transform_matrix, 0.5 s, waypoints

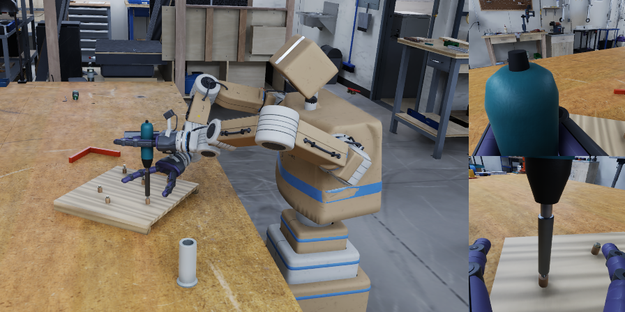R 578 95 846, 70 68 -20, 70 -71 0, 126, tips 0 -75 146, 0 74 147. L 626 60 979, 92 -38 -5, -38 -92 0, 0, tips 0 -22 143, 0 -30 157. Base. Camera 675 1410 1440, -24 -90 -35, -97 24 5
right matrix: 0.144 0.700 0.700 0.578 0.145 -0.714 0.685 0.095 0.979 0.003 -0.204 0.846; gripper: 0.126; thumb: 0.000 -0.075 0.146; index: 0.000 0.074 0.147
left matrix: 0.044 -0.380 0.924 0.626 -0.020 -0.925 -0.379 0.060 0.999 -0.002 -0.048 0.979; gripper: 0.000; thumb: 0.000 -0.022 0.143; index: 0.000 -0.030 0.157
base: 0.000 0.000 0.000

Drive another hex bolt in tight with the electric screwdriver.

right thumb: 0.000 -0.074 0.146
left matrix: 0.049 -0.381 0.923 0.626 -0.023 -0.925 -0.380 0.061 0.999 -0.003 -0.054 0.978; thumb: 0.003 -0.057 0.109; index: -0.003 0.026 0.139
